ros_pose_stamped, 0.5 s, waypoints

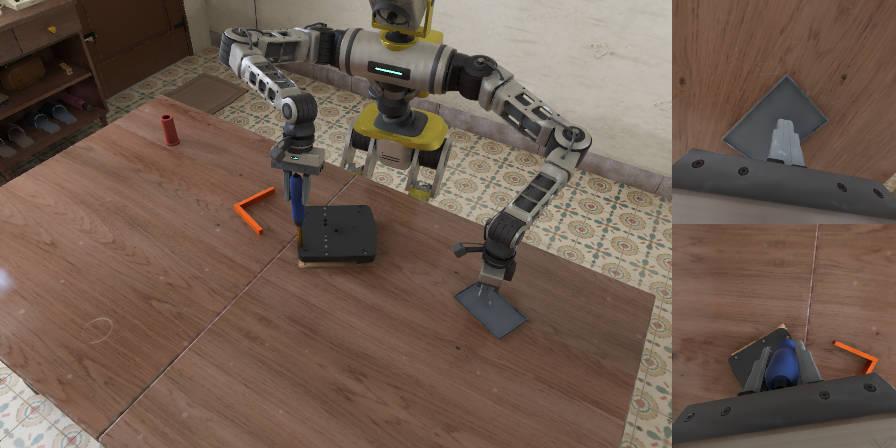R 528 -67 972, 25 5 -97, 14 -99 -1, 30. L 475 396 799, -1 0 -100, -100 -1 1, 0. Base. Camera 1298 362 1748, -66 -28 -70, -40 92 1
right_pose: {position: {x: 0.5277, y: -0.0666, z: 0.9721}, orientation: {x: -0.989, y: -0.070, z: -0.129, w: 0.015}}
right_gripper: {position: 0.0301}
left_pose: {position: {x: 0.4748, y: 0.3961, z: 0.7986}, orientation: {x: 0.712, y: -0.702, z: -0.003, w: 0.003}}
left_gripper: {position: 0.0000}
base: {forward: 0.0000, left: 0.0000, turn_left: 0.000}

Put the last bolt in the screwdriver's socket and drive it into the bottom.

right_pose: {position: {x: 0.5278, y: -0.0670, z: 0.9687}, orientation: {x: -0.989, y: -0.070, z: -0.129, w: 0.018}}
right_gripper: {position: 0.0001}
left_pose: {position: {x: 0.4763, y: 0.4027, z: 0.7826}, orientation: {x: 0.712, y: -0.702, z: -0.003, w: 0.003}}
left_gripper: {position: 0.0004}
base: {forward: -0.0007, left: 0.0000, turn_left: 0.000}
